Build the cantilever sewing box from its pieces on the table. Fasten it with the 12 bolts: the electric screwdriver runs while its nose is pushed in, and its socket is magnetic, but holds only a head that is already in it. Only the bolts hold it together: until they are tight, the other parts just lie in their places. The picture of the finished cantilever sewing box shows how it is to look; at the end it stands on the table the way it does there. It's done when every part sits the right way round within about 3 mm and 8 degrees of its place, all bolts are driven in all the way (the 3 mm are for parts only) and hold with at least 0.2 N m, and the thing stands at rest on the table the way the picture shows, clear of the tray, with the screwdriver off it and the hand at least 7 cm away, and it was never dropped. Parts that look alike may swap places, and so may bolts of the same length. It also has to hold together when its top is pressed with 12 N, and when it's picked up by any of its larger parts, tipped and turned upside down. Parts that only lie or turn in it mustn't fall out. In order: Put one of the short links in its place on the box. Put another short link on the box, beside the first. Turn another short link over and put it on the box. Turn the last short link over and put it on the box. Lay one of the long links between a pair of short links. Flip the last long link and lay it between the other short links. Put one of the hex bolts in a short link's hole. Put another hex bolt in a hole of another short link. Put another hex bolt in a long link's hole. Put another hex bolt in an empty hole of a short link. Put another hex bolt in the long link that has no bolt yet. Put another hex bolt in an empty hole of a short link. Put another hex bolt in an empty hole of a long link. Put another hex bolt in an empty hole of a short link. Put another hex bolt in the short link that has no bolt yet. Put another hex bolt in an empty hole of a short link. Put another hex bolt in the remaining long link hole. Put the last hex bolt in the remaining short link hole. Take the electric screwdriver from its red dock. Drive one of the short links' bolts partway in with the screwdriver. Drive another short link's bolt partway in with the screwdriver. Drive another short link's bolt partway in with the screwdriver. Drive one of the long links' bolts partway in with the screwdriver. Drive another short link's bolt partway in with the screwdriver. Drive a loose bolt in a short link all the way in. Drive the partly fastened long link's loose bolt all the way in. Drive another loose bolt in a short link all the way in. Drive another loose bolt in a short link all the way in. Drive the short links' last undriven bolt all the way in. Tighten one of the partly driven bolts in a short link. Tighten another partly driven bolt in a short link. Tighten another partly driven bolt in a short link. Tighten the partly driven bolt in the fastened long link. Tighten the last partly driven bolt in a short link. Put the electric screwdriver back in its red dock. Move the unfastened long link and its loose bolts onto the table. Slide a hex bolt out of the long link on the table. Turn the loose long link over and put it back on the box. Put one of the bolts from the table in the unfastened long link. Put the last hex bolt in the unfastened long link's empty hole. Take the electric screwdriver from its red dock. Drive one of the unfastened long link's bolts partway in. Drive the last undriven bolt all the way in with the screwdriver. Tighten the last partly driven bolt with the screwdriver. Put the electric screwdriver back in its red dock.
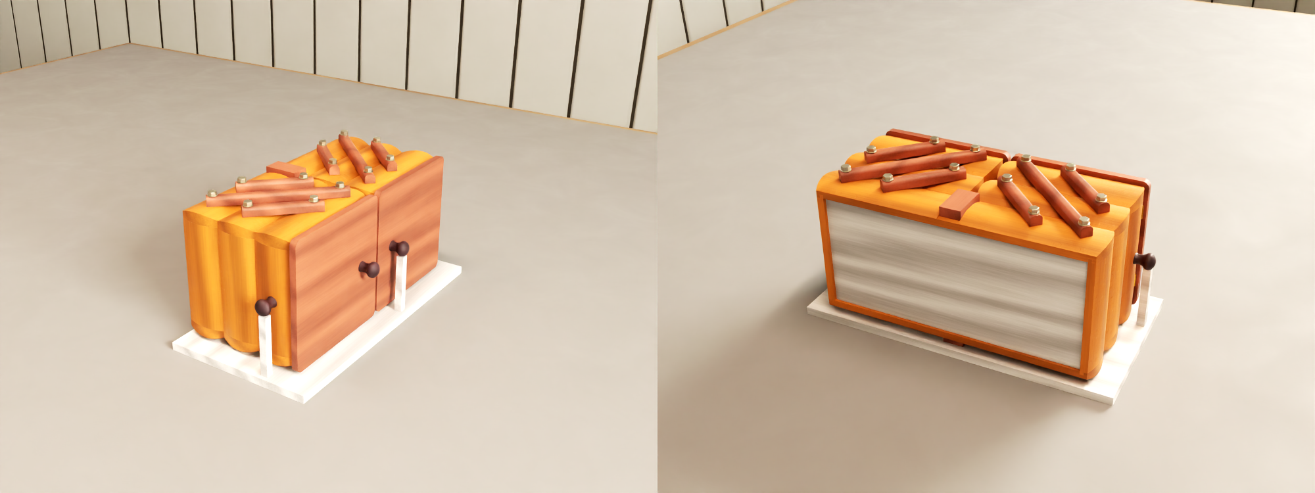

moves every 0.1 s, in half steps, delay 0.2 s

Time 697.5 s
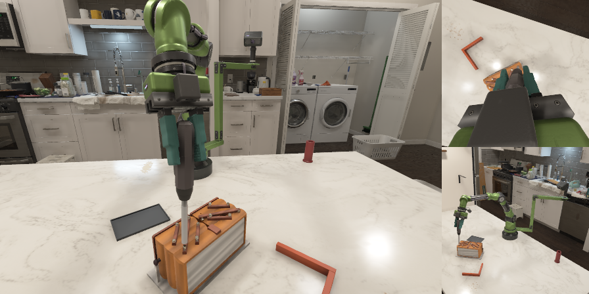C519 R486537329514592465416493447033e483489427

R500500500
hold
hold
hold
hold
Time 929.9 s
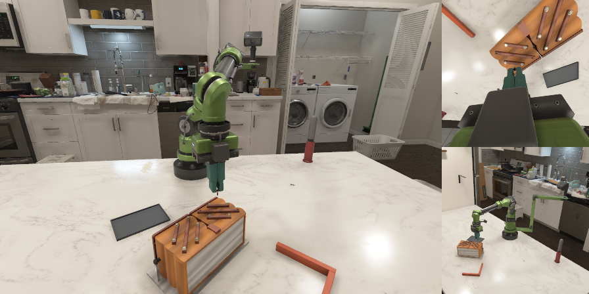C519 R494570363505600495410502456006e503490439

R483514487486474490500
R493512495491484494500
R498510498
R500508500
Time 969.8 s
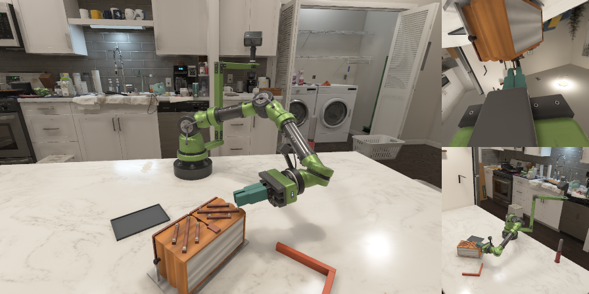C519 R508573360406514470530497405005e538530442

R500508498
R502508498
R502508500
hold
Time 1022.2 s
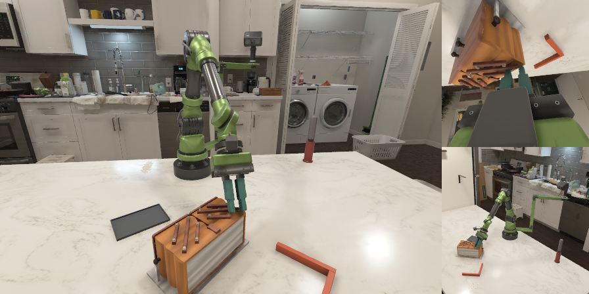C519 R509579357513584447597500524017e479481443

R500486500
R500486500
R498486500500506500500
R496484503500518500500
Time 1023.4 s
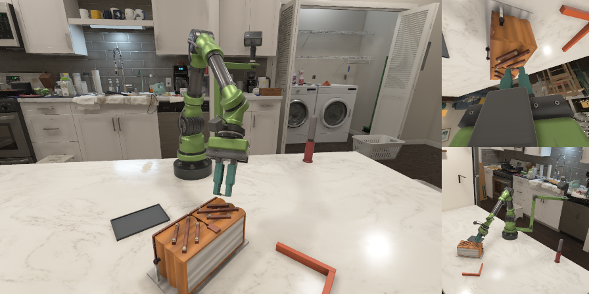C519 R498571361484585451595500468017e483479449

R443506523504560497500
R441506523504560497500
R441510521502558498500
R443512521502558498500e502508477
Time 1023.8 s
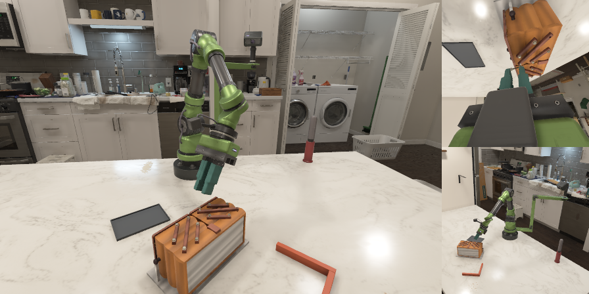C519 R486571365465587465570499429017e485480448

R441512521502560498500
R441516523502560498500
R441518523502558498500
R441518521502558498500
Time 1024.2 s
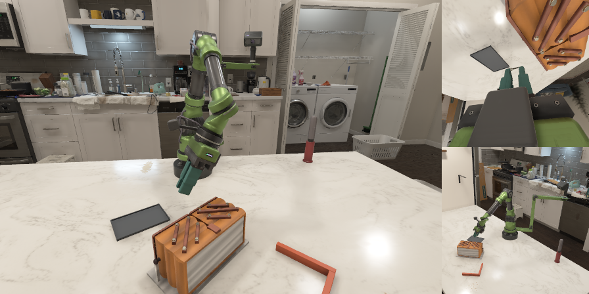C519 R472574371454588487527500404017e486482442

R441520521500560498500
R443522521500558498500
R443524523500558498500
R444526525499558496500
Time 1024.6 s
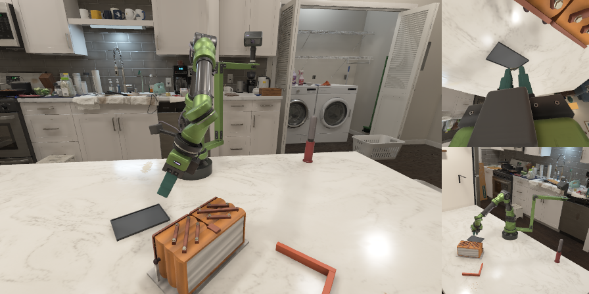C519 R460578375454589506487500401017e486484437

R447530524497558496500
R447534522498560498500
R449538520498560498500
R451542519498558498500
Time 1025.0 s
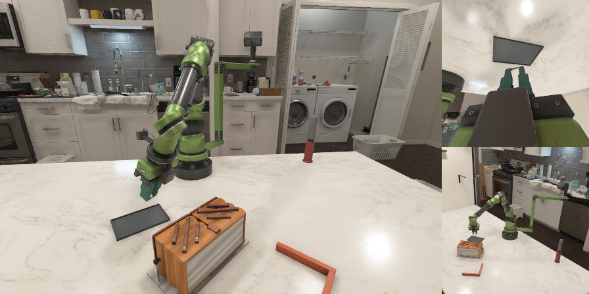C519 R448584380463590524446500416017e484488429

R460546516498554498500
R470548512498550498500
R481546508498540498500
R491538504498528500500
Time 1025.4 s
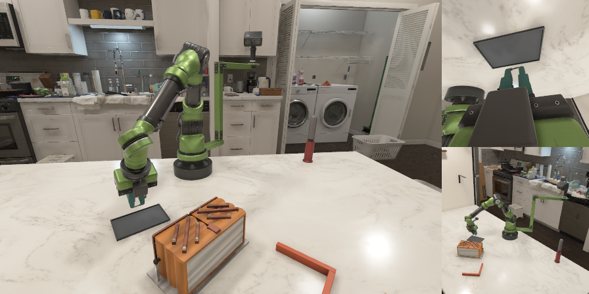C519 R437594385480591537412500452017e478496417

R498530500498516500500
R500524498
R500516498
hold
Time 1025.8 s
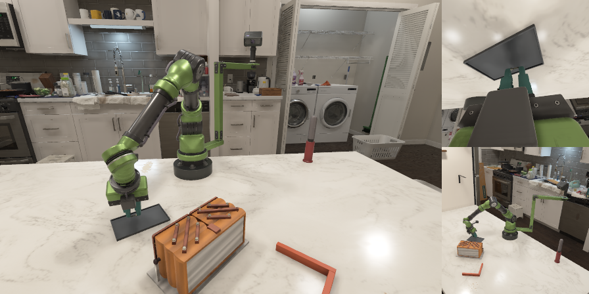C519 R435602385487591539405500469017e476500412

R500502500
hold
hold
hold
hold
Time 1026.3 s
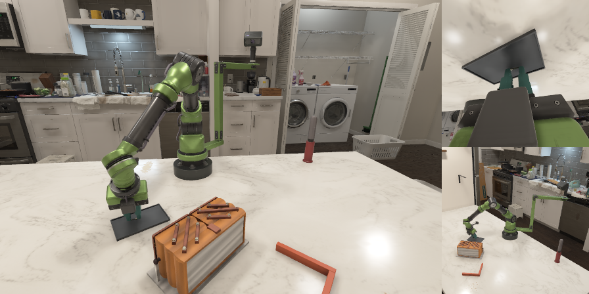C519 R435604385487591539405500469017e476501412

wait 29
R500500500500500500492
R500504500500500500492
R500508500500500500492
R500508500
R500504498500500500515
R500502498500500500509
R500500500
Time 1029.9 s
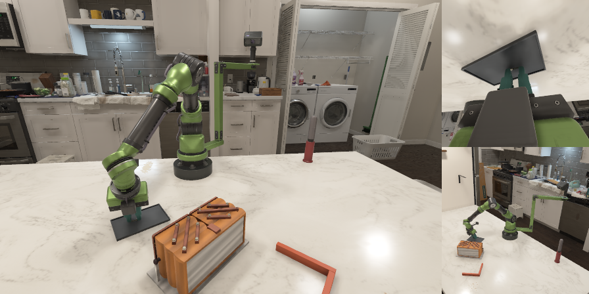C519 R435605385487591539405500469016e476501411

hold
hold
hold
hold
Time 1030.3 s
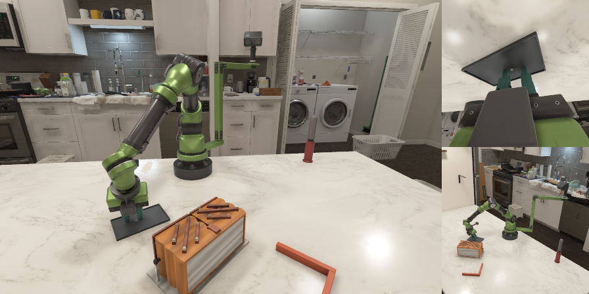C519 R435605385487591539405500469025e476501411

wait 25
R500490500
R502478500
R502462500502500500500
R500446498506500501495
R498438498522500508500
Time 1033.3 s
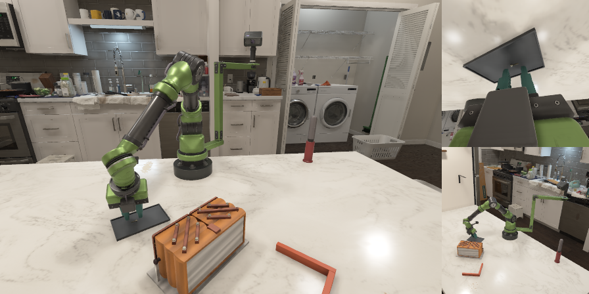C519 R435602385487591539405500469025e476500412

R499436496541500515500
R499452496550492517505
R502470498548480518500
R502486500542466519500
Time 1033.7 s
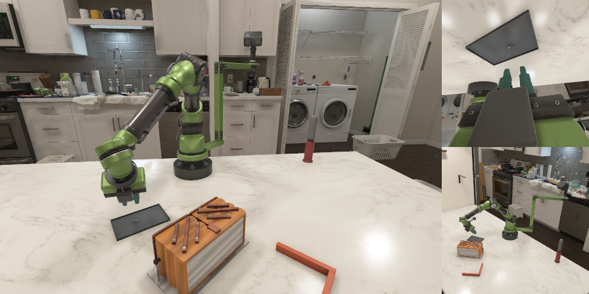C519 R435588384480580556405499468020e478501412

R500494498534454518500
R500498498523446516500
R500498498517444513500
R500500498512444512500
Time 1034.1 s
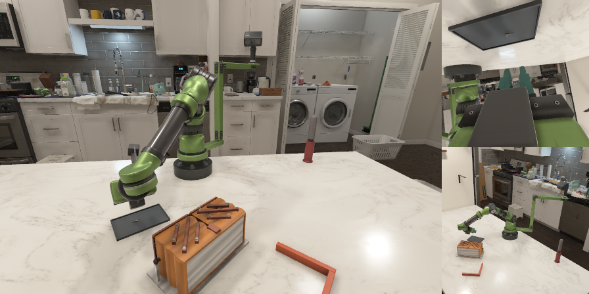C519 R435585384453558567418500443020e486510406

R502502498510442510500
R502504498506442509500
R502506498503442506500
R500508498501440504500
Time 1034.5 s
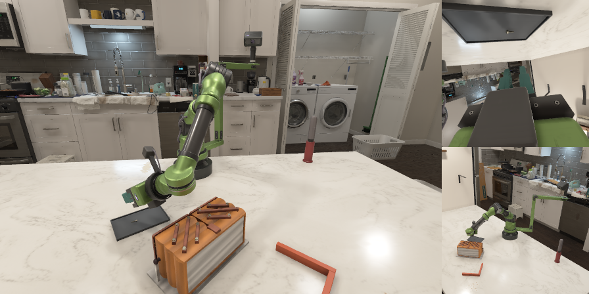C519 R435586383421547540455500411020e498505415

R500510498500440502500
R500514498500440500500
R500520498500442500500
R502534498500448500500
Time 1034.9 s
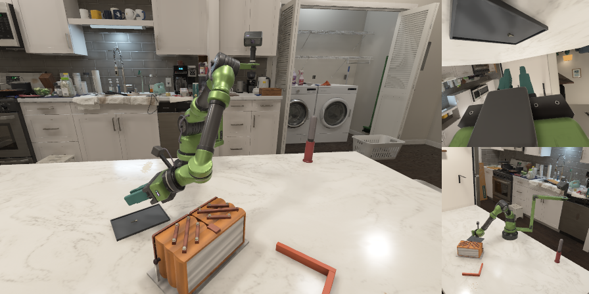C519 R435588383411545500499500400020e503499425

R502546498500454498500
R500546500500470498500e542538494
R500538502
R500528500500498500500
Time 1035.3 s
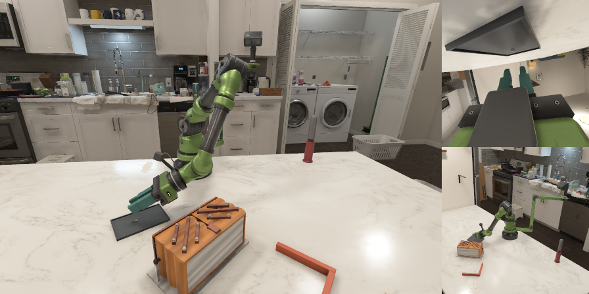C519 R435597383416545471532500405020e511503427

R500520500
R500512500
hold
hold
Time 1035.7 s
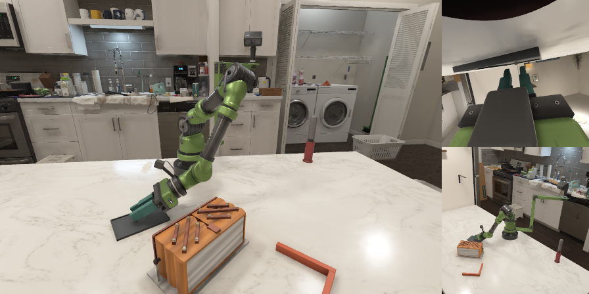C519 R435601383416545471533500406020e513508424

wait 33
R502500498500500500494
R503502493
R503506493
R502510498500500500504
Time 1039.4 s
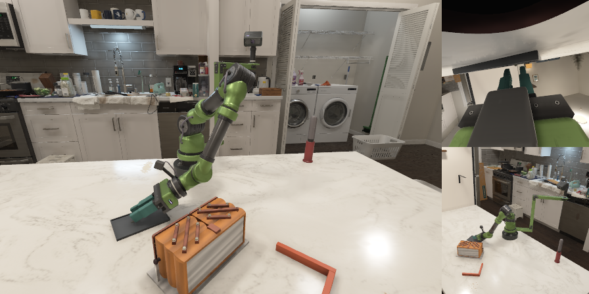C519 R435602382416545471533500406020e513508424

R502510500
R500508500
hold
hold
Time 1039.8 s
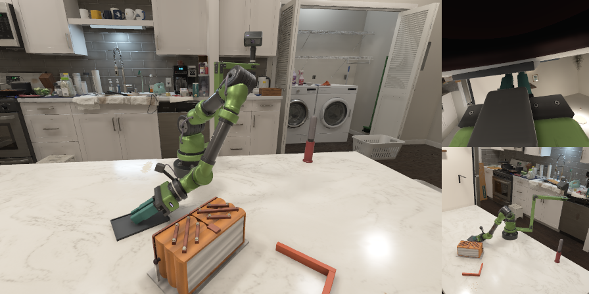C519 R436603382416545471533500406014e514509423

R500502500500498500486
hold
hold
hold
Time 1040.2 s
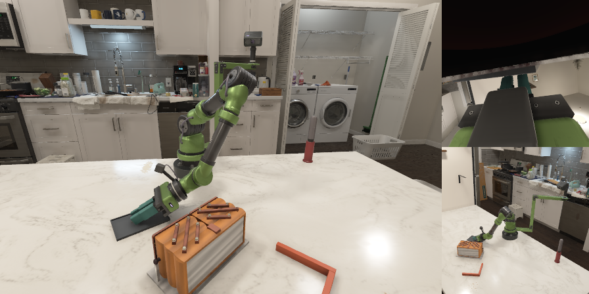C519 R435604382416545470534500406014e514510423

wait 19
R500496500
R500488502
R502478502501508496500
R504470499502518489500
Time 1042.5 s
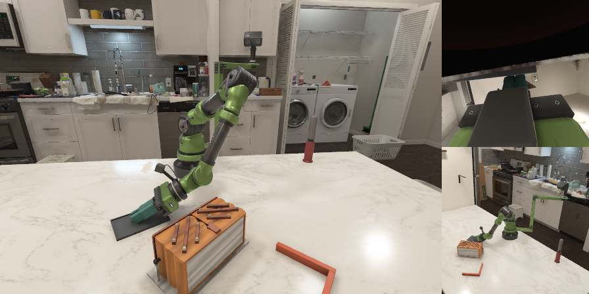C519 R435603382416545470534500406006e514509424

R506464499503528483500
R510460498505540475500
R515460493504546469500
R521464490502548467500
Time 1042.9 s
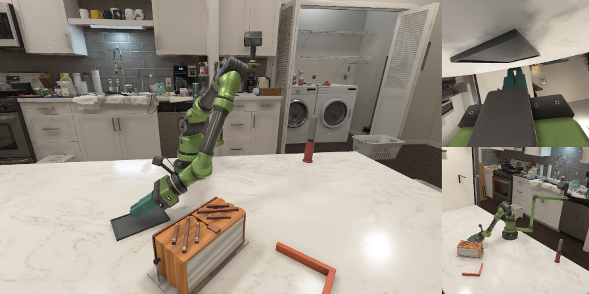C519 R436597382417552481522499402006e506500426

R525468491498550470500
R529472493496550470500
R531474492492550469500
R531474490490550469500
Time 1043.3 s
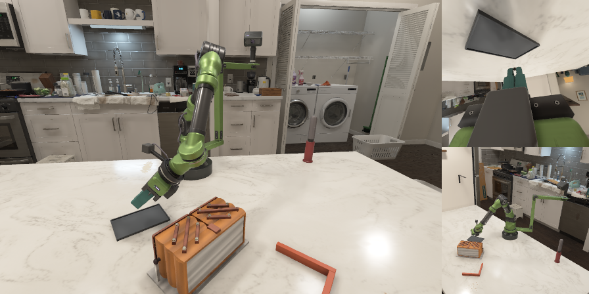C519 R441589380430570510485499401006e491492427

R533474490489550472500
R533476490485550476500
R535480489482552479500
R535480491480552479500
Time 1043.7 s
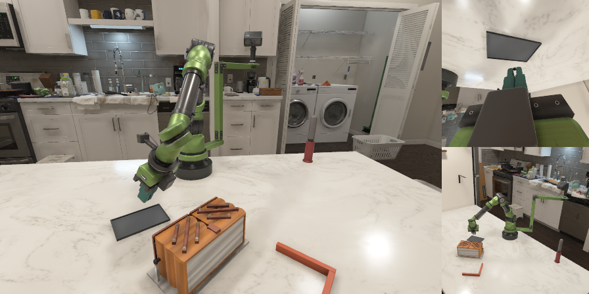C519 R449582378458587528445500416006e483489426

R537482491480552481500
R537484491479552484500
R537484489477552486500
R539484489477552488500
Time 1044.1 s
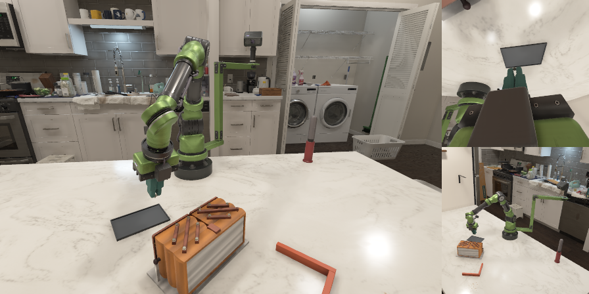C519 R456579376480594526420500440006e480488428

R539486489478554492500
R539488489477554494500
R539488489477554496500
R541488488480554500500
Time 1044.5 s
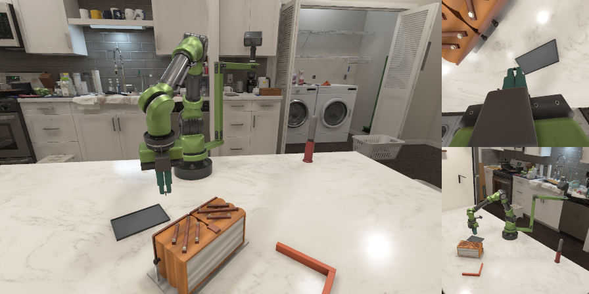C519 R464575374497599514403500477006e479484434

R541488488482556501500
R541488488482556503500
R543488488483556505500
R543490488485558507500
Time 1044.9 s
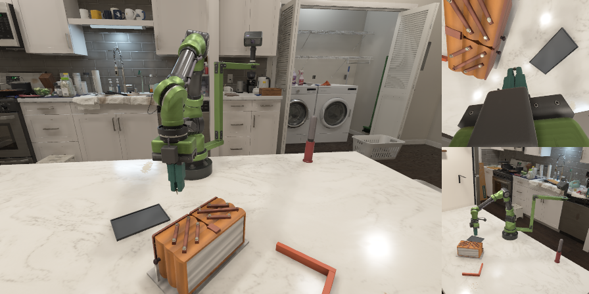C519 R473573371500600498402500518006e480481442

R541492490487558506500
R541494490489558506500
R541494490491558508500
R543494488493558507500
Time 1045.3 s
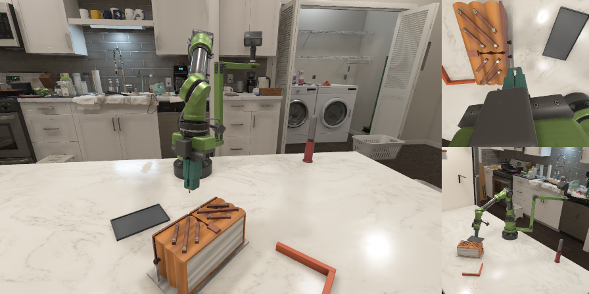C519 R483570369491599488421501562006e486481446

R541496488493558507500
R539498489495560507500
R539498489497560507500
R541500490497558507500
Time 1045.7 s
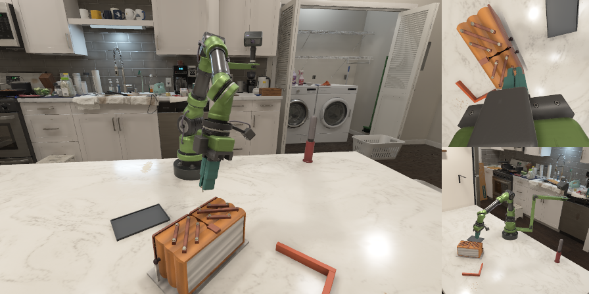C519 R491569366481598488450501587006e493483445

R539502491499558506500
R535504489499560504500
R531508490499558504500
R529512491501558504500
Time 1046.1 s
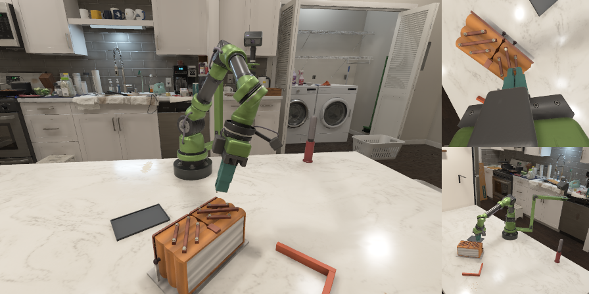C519 R500569364473596497493501600006e505491440

R525514491500554502500
R519514492500548502500
R511514496500538500500
R506512499500524500500
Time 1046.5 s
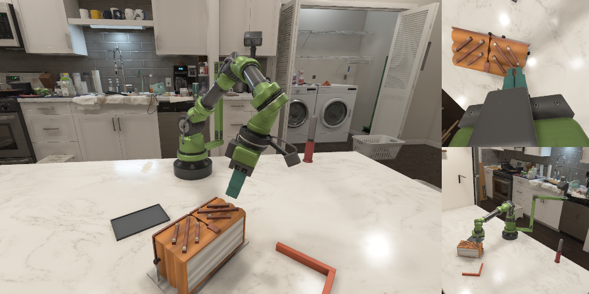C519 R507572362472595511540502591006e513502430

R502510500500512500500
R500508500
R500506500500502500500
R500502500
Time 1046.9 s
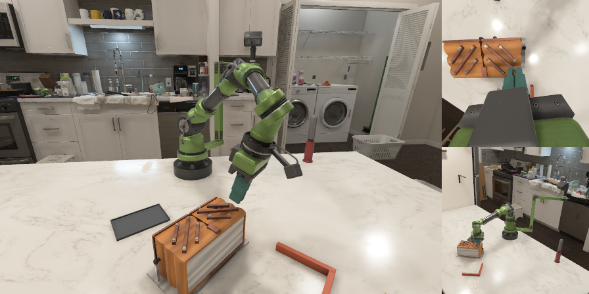C519 R508574362474595516555502584006e514504429

hold
hold
hold
hold
hold
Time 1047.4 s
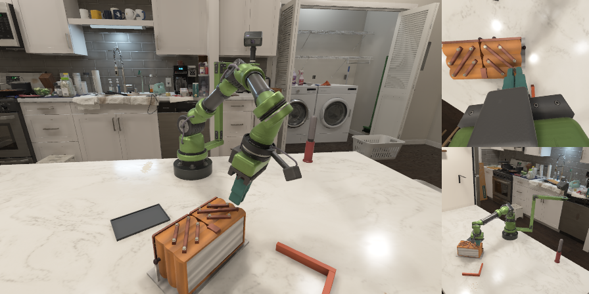C519 R508575362474595516555502583006e514505428

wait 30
R504502497
R509504494
R511508492
R511508492
R508508497
R504508499
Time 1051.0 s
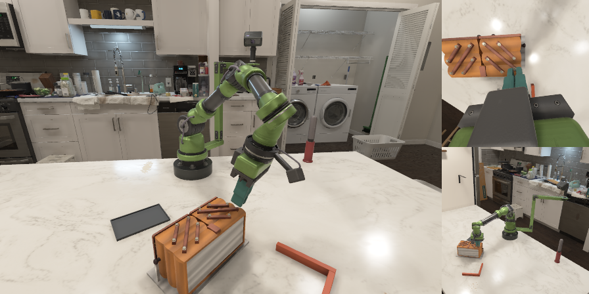C519 R510576360474595516555501583006e515507427

R502508500
R500508500
hold
R500502498
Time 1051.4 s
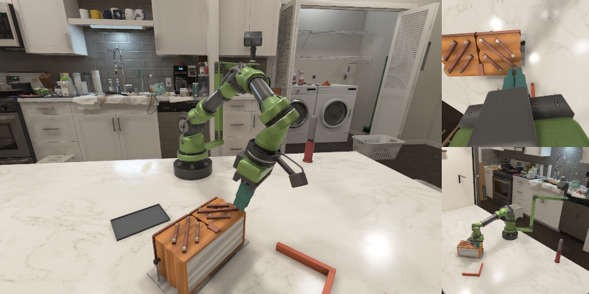C519 R511577360474595516555501583006e515507426

R502500498
R504500499
R502500502
R501500504
